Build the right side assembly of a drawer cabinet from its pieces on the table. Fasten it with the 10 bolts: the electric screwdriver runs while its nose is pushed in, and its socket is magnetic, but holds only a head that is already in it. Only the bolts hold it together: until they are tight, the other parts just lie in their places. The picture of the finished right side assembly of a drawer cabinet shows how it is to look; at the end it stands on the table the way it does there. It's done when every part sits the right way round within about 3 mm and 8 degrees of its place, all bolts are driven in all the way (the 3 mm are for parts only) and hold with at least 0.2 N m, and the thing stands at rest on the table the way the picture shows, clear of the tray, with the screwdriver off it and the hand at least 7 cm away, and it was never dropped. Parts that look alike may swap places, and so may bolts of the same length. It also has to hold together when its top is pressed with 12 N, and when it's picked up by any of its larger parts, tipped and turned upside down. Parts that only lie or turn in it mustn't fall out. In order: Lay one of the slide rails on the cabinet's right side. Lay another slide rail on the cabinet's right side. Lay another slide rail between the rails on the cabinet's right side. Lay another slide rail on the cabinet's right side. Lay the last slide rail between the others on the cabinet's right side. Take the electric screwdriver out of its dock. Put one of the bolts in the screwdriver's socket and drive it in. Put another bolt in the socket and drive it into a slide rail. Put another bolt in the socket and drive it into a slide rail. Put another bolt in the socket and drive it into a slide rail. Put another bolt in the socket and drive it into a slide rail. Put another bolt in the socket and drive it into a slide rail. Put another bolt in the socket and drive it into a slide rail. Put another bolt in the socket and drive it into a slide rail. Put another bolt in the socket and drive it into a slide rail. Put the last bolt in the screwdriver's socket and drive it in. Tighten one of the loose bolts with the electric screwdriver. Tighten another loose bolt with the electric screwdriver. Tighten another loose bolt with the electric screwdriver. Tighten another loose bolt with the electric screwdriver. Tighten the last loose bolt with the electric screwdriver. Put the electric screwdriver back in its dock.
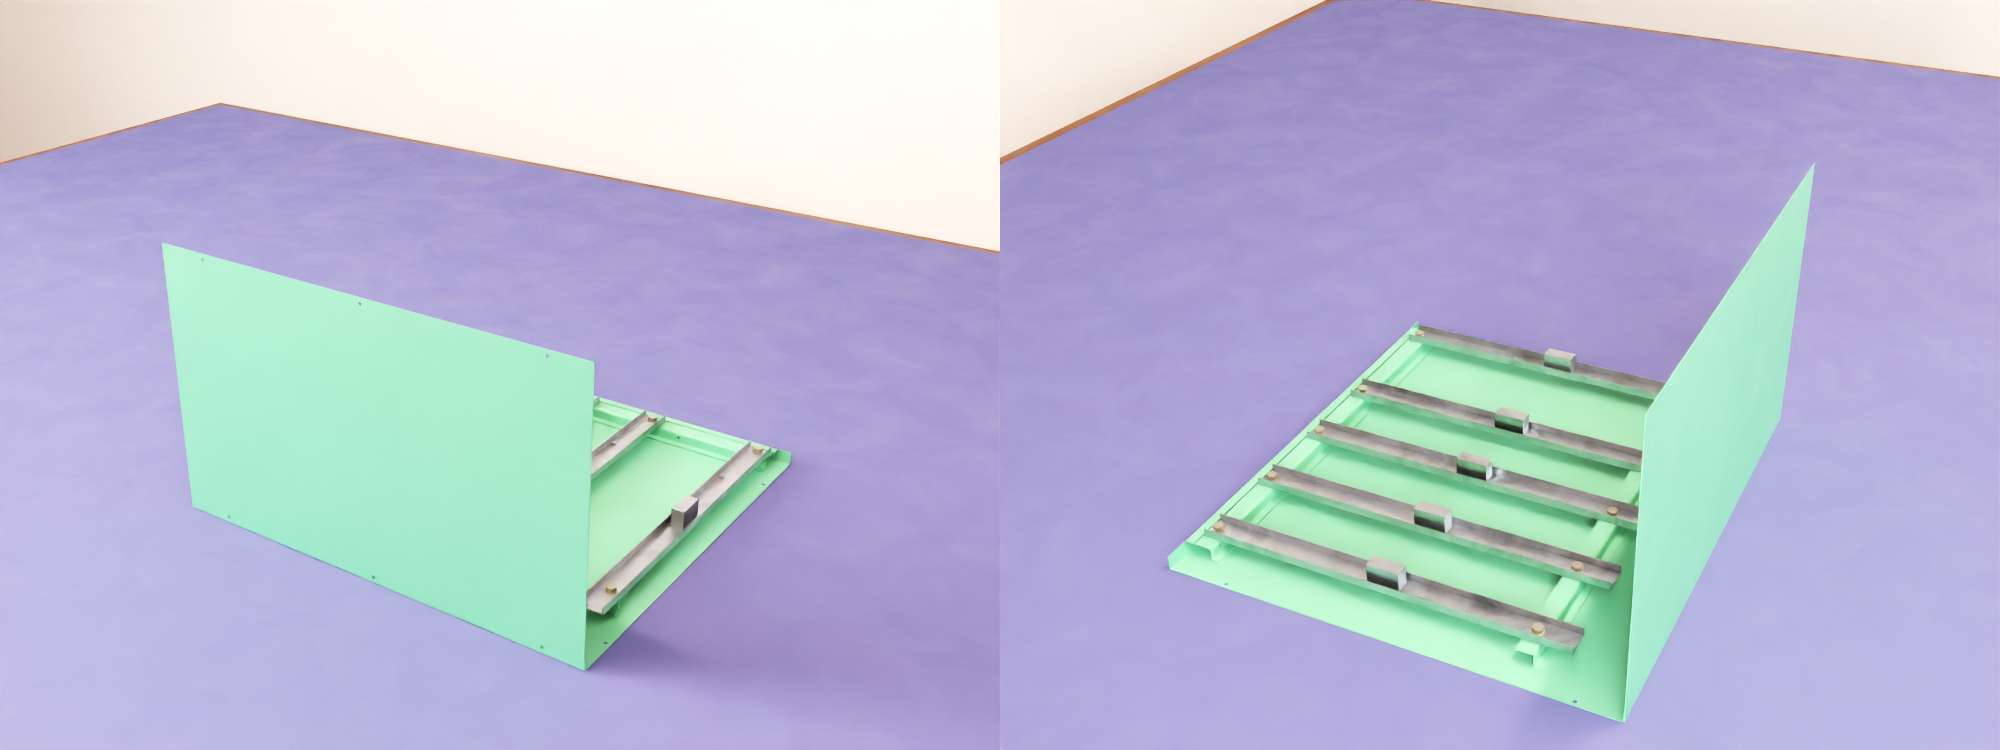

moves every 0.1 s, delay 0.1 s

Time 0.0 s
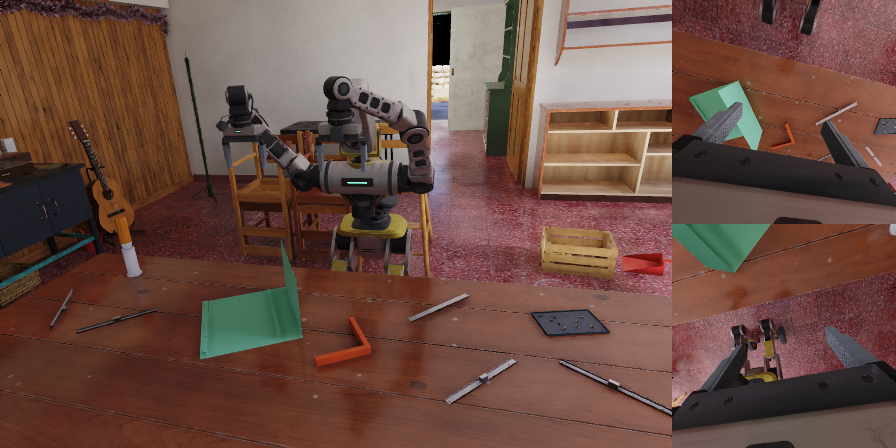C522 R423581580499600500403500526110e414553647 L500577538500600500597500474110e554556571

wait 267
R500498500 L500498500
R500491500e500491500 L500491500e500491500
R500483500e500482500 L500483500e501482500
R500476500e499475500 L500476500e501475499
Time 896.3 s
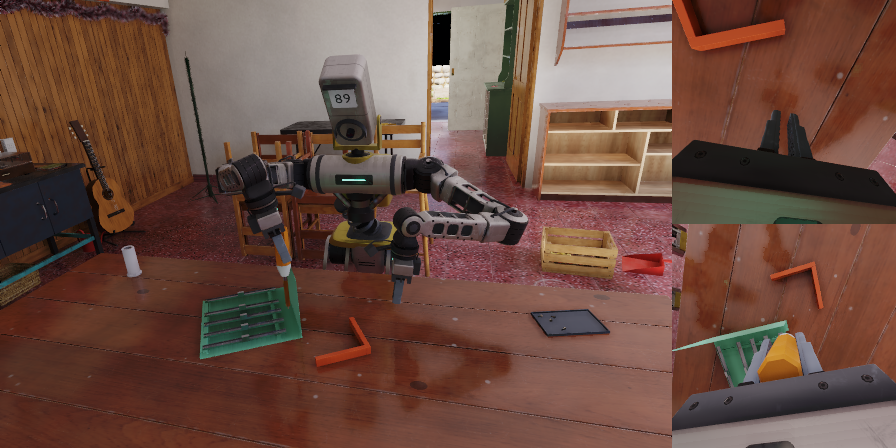C522 R463610471525597506524499403032e421577531 L533652486491600501504499600012e605612506

R477515543501508500500 L535500493501463495500
R481516543501508500500 L534500493501464499500
R485517539501507500500 L534500493501464500500
R489519530501504499500 L534500494500464500500
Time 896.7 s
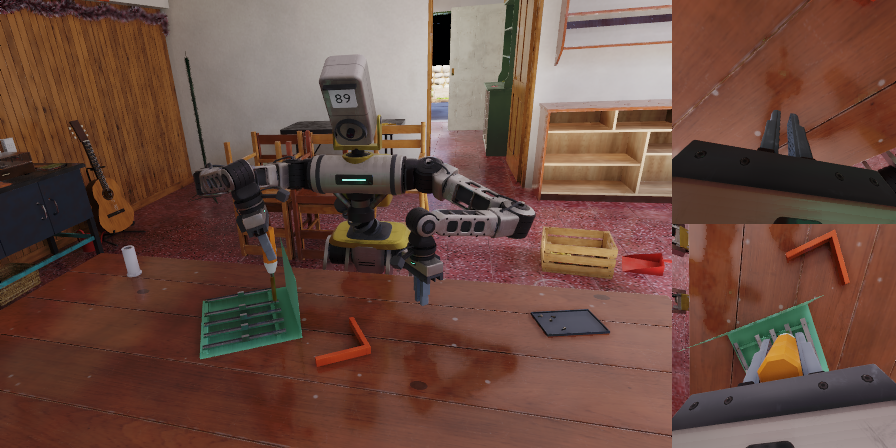C522 R452618491525597502510499401032e399584550 L550652482500600501446500584012e615609513

R493519519501502499500 L534501494500464500500
R497515509 L535501493500464500500
R500509502 L535501493500463500500
L534501493500463500500
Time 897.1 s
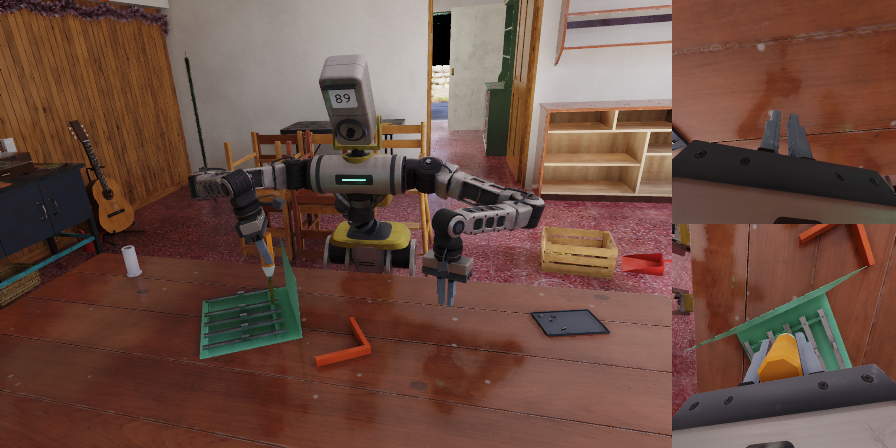C522 R450625498526596502507500400032e395587555 L563652480500600501413500550012e622607519

R500501500 L534500494500464500500
L534500493500464499500
R500499500 L534501493500464499500
L534502493500464500500
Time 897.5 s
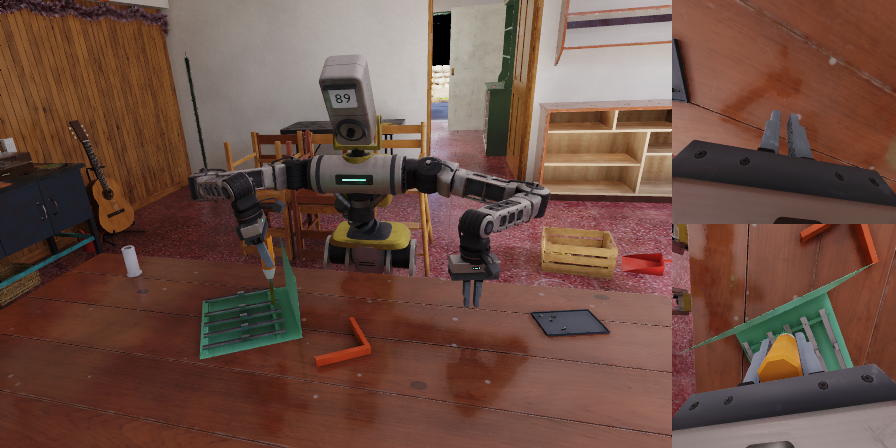C522 R450626498526597502507500400032e395587555 L579653476500600501401500490012e629602529

L534502493500464500500
L534502493500464500500
L534501493500464500500
L534501493500464500500
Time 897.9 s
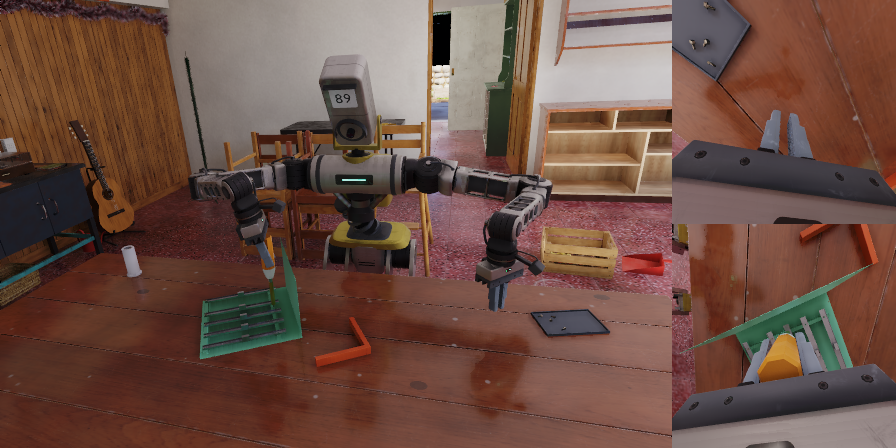C522 R450626498526597502507500400032e395587555 L594653473499600501420500440012e633599534

L534502493500464500500
L535502493500463499500
L534503493500464499500
L533503493500464500500
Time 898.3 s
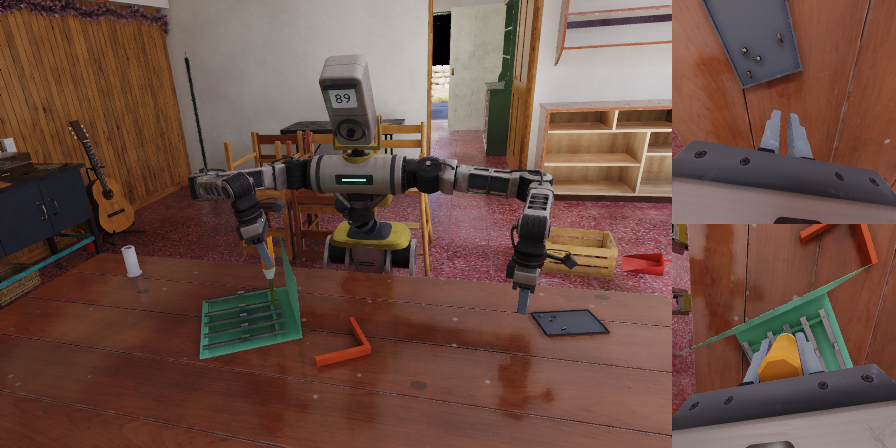C522 R450626498526597502507500400032e395587555 L609654470499600501464501407012e634597537

L533503494500464500500
L533504494500464499500
L530506494500468499500
L524508494499476500500
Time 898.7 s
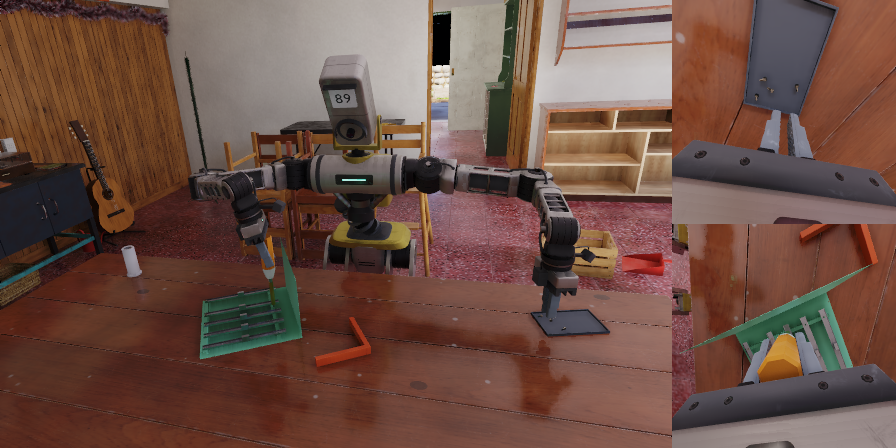C522 R450626498526597502507500400032e395587555 L621656467499600501510501401012e634596538

L517508496499484500500
L509507499500492500500
L502505500
L500503500
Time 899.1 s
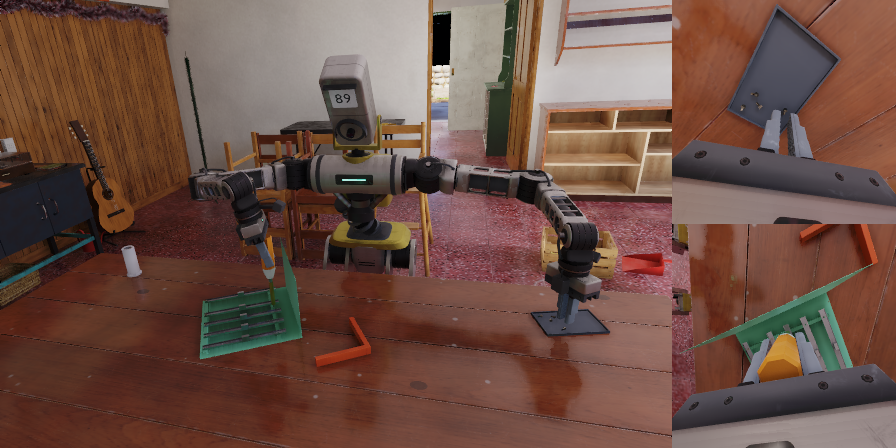C522 R450626498526597502507500400032e395587555 L629659465499600500536501407012e634597537

hold
L500501500
hold
hold
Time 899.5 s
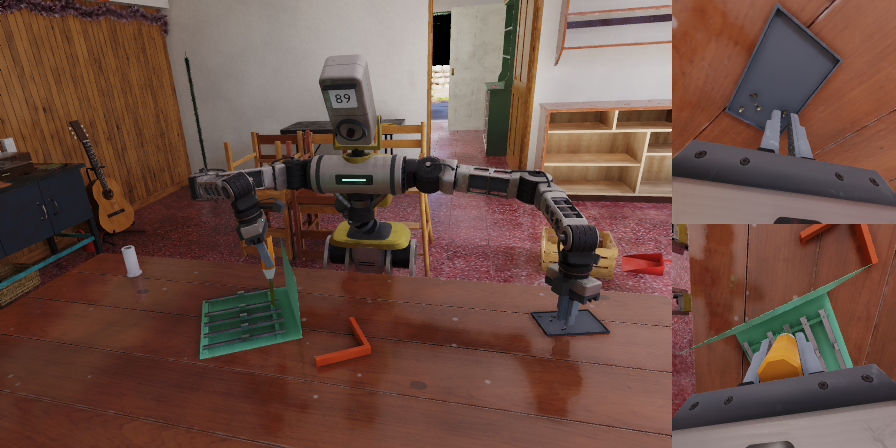C522 R450626498526597502507500400032e395587555 L629660465499600500536501407012e634598537

hold
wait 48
R499501500
R499503500
R499504500
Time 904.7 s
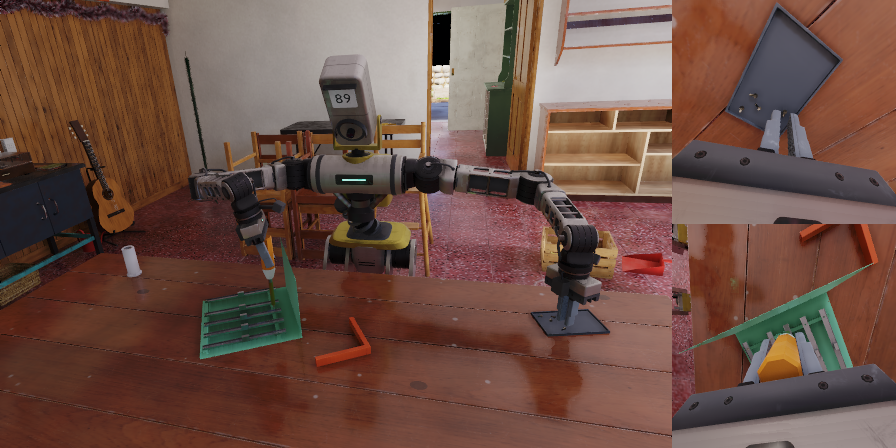C522 R450627498526597502507500400032e395588555 L629660465499600500536500407012e634598537

hold
R500501500
hold
hold
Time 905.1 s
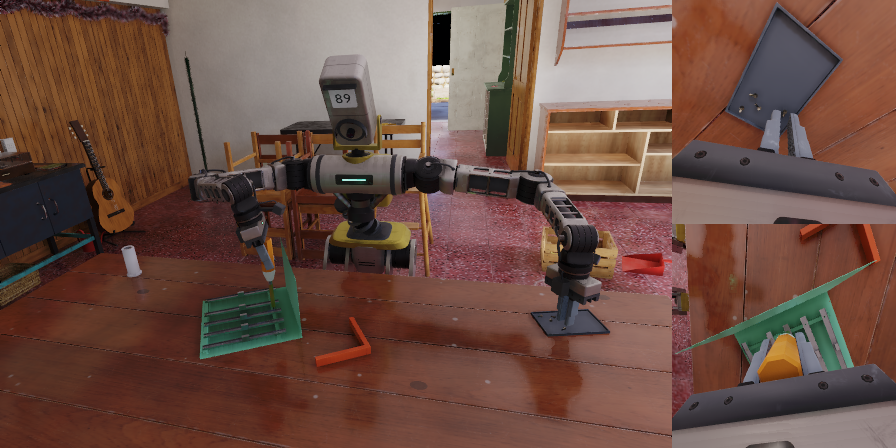C522 R450628498526597502507500400032e395588555 L629660465499600500536500407012e634598537

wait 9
R499500500
R499501500
R500502500
R500501500
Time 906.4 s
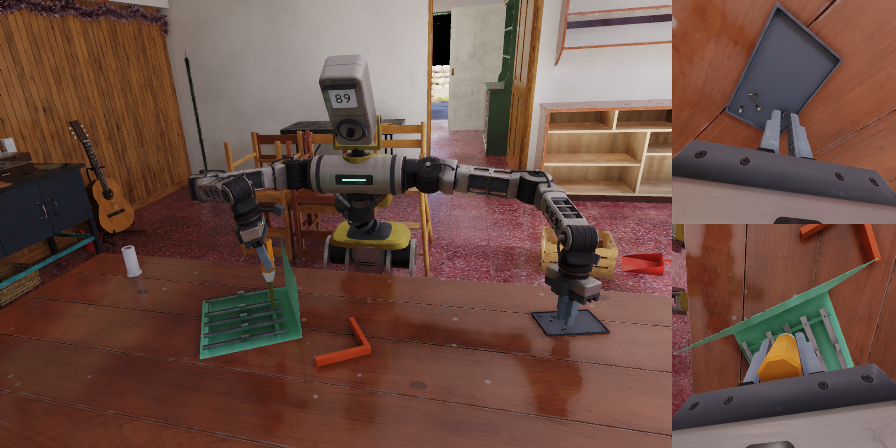C522 R450628498526597502507500400032e395588556 L629660465499600500536500407012e634598537

R500501500
R500501500
R499501500
R499501501
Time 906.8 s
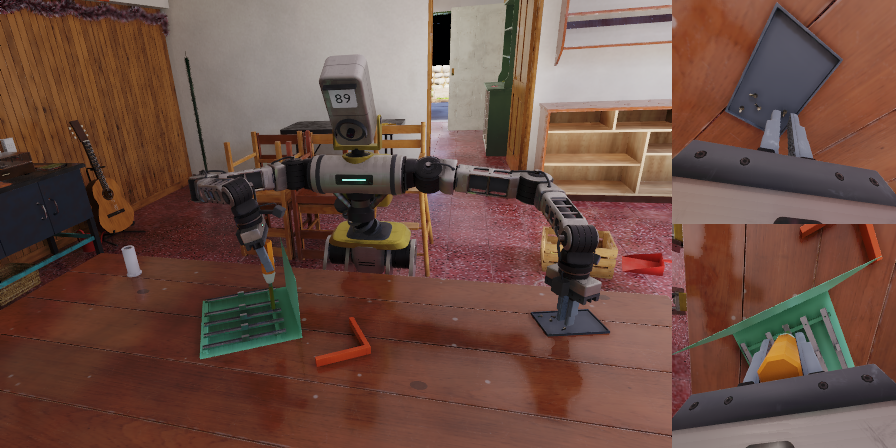C522 R450629498526597502507500400032e395589556 L629660465499600500536500407012e634598537

R500501500
R500501500
R500501500
R500501500
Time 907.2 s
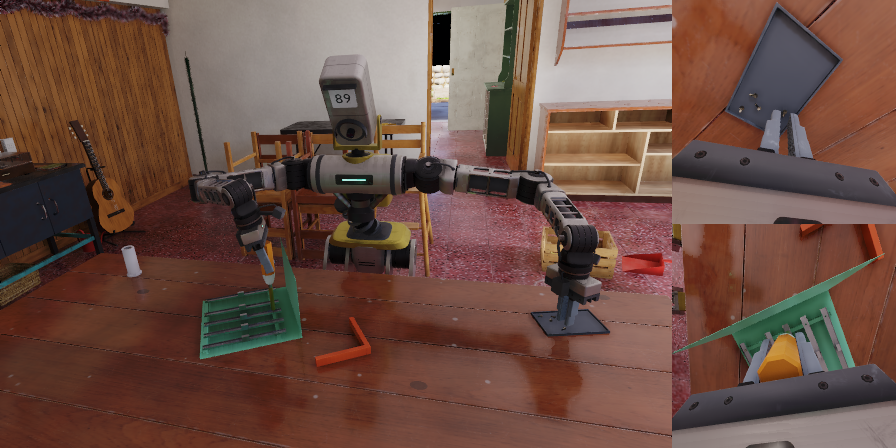C522 R449630498526597502507500400032e395589556 L629660465499600500536500407012e634598537

R500501500
R500501500
R500501500
R500501500
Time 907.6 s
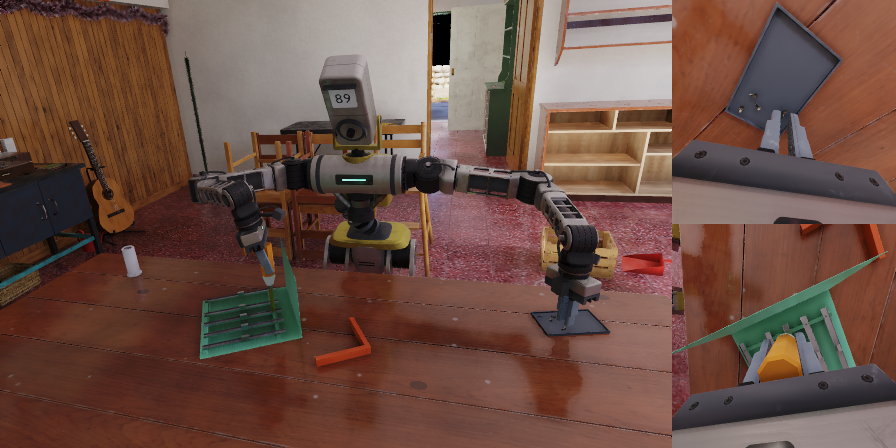C522 R449631498526597502507500400032e395590556 L629660465499600500536500407012e634598537

R499501500
R499502500
hold
R500499500
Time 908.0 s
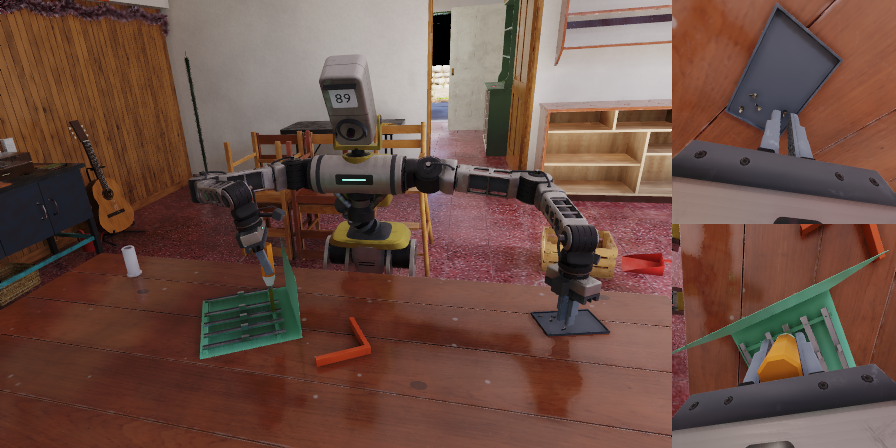C522 R449631498527596502507500400032e394590556 L629660465499600500536500407012e634598537

hold
hold
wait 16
R500500501
hold
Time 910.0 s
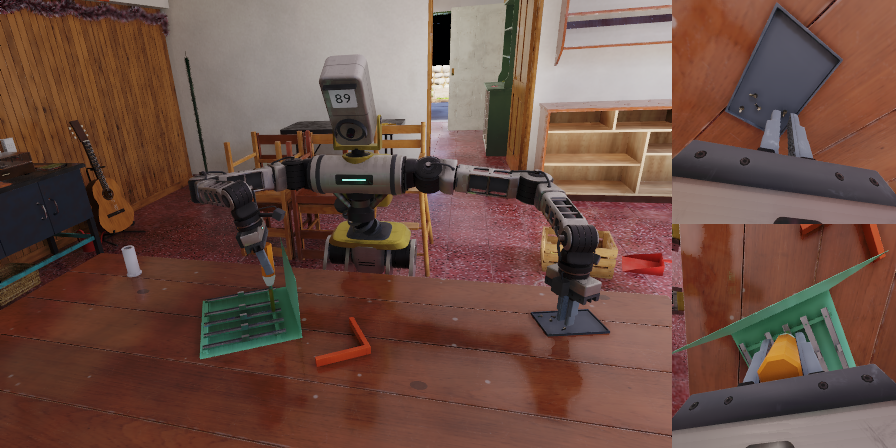C522 R449631498526596502507500400032e394590556 L629660465499600500536500407012e634598537

R499500502
hold
hold
hold
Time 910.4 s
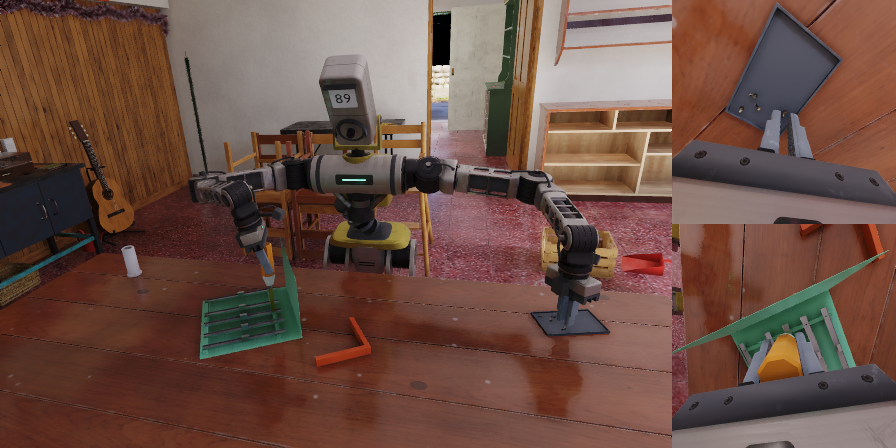C522 R449631498527596501507499400032e394590557 L629660465499600500536500407012e634598537

hold
hold
Re501504498
hold
hold
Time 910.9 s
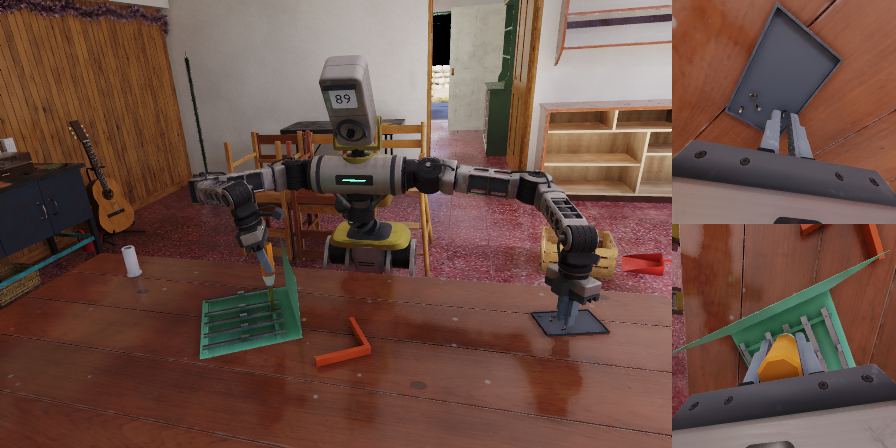C522 R449631498527596501507499400032e394591557 L629660465499600500536501407012e634598537

hold
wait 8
R500501501
hold
hold
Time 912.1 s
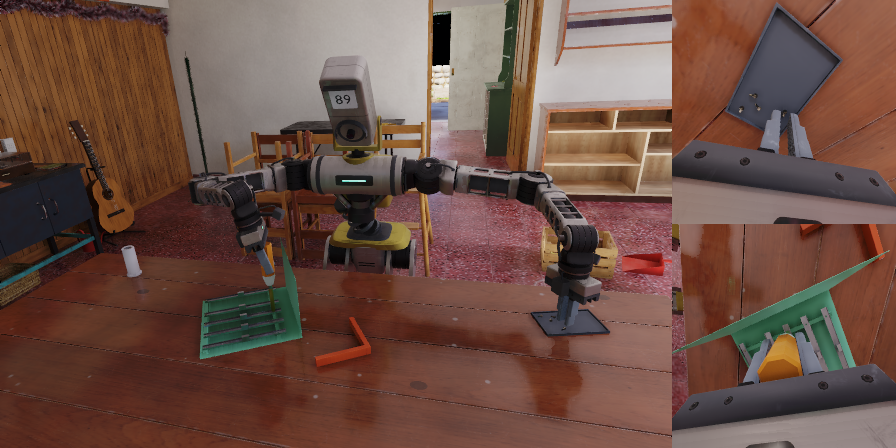C522 R449631498526596501507499400032e394591556 L629660465499600500536500407012e634598537

R500501501
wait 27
R500503500
R500504499
R500506499
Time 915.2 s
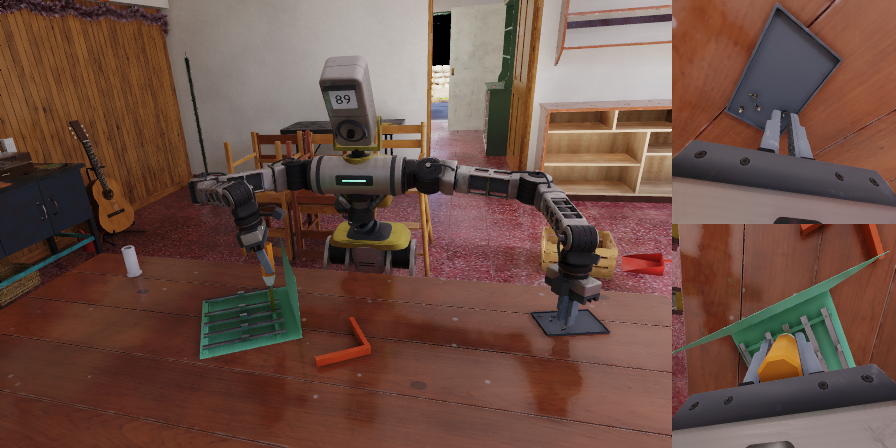C522 R449631498526596501507499400032e394591556 L629660465499600500536500407012e634598537

R500507500
R500506500
hold
hold
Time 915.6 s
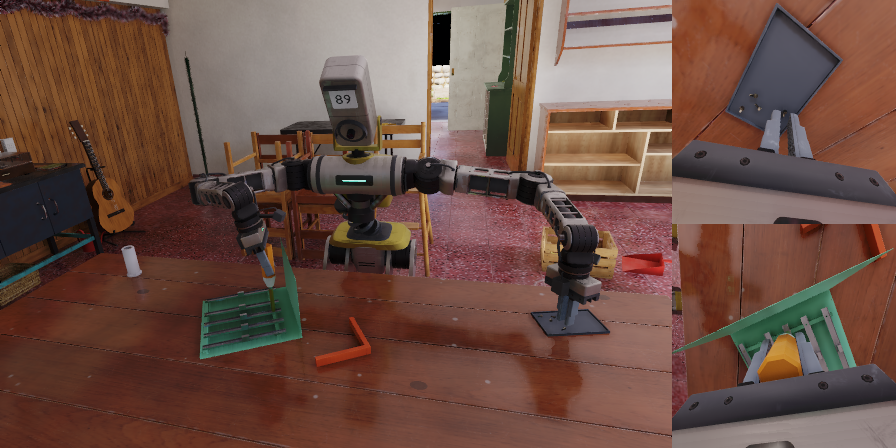C522 R449632498526596501507499400032e394591556 L629660466499600500536500407012e634598537

R500505500
hold
hold
R500505500
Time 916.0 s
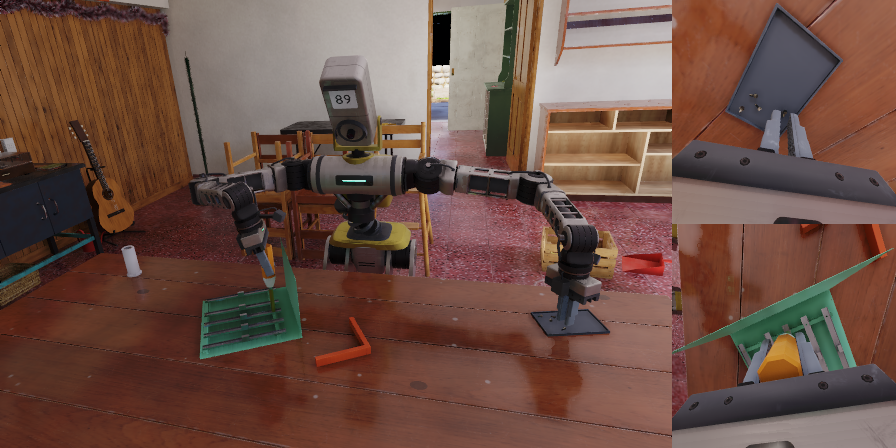C522 R449632498526597501507499400032e394591556 L629660466499600500536500407012e634598537

hold
R500505500
hold
R500505500
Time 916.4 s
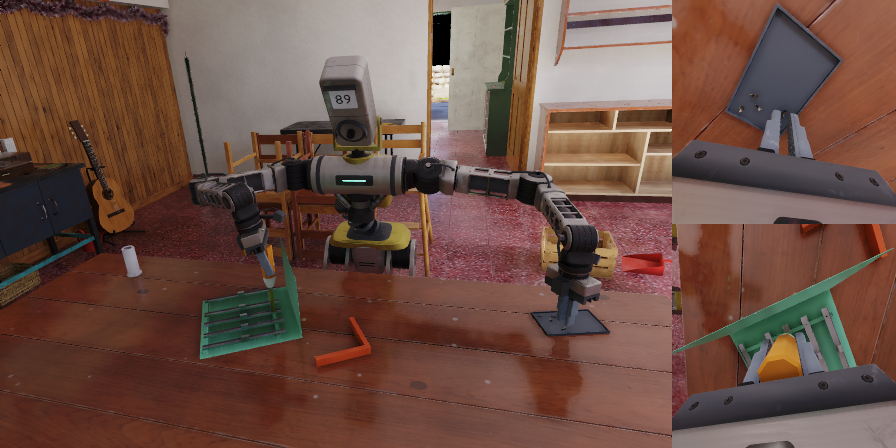C522 R449633498526597501507499400032e394591556 L629660466499600500536500407012e634598537

hold
R500505500
hold
R500505500
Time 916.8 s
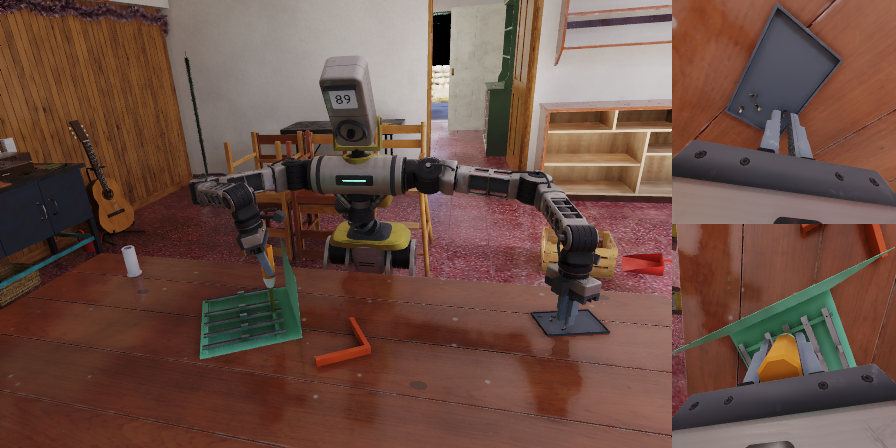C522 R449633498526597501507500400032e394592556 L629660466499600500536500407012e634598537

hold
R500505500
hold
R500505500
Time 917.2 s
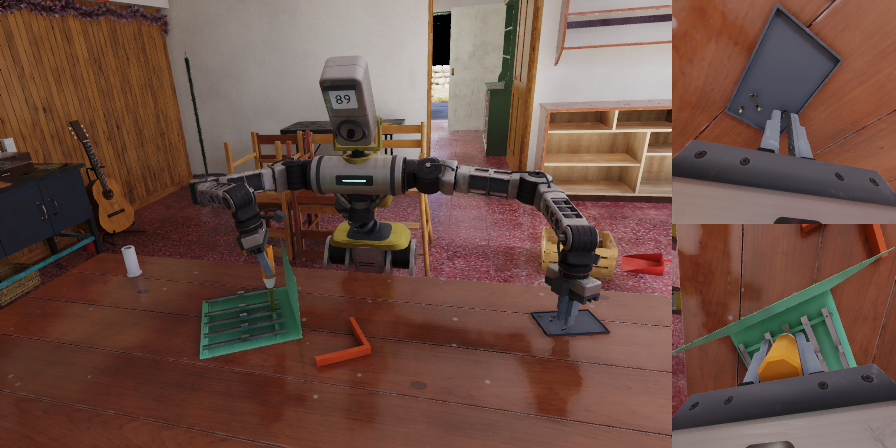C522 R449633498526597501507500400032e394592556 L629660466499600500536500407012e634598537

hold
hold
hold
hold
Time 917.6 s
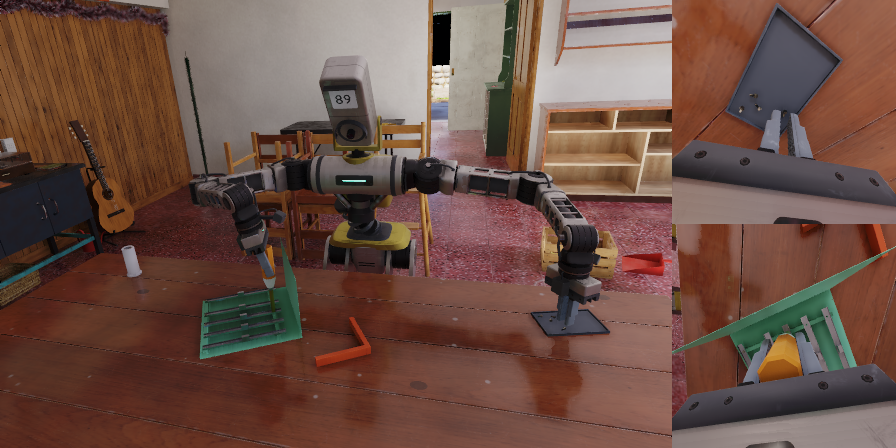C522 R449633498526597501507500400032e394592556 L629660466499600500536500407012e634598537

hold
hold
hold
R500501500
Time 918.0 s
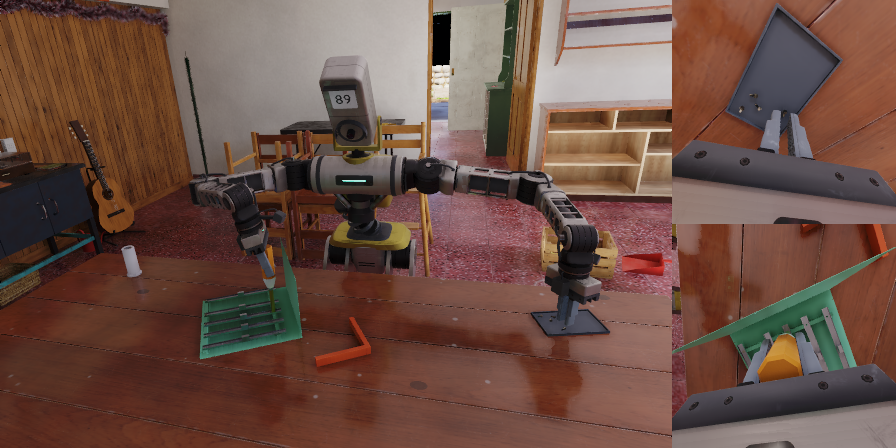C522 R449633498526597501507500400032e394592556 L629660466499600500536500407012e634598537

R500498500
R500499500
hold
hold
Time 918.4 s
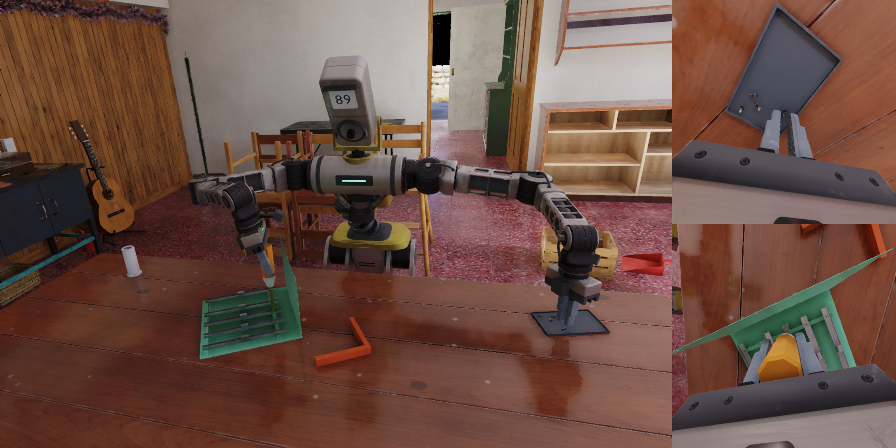C522 R449632498526596502507500400032e394591556 L629660465499600500536500407012e634598537

hold
hold
hold
hold
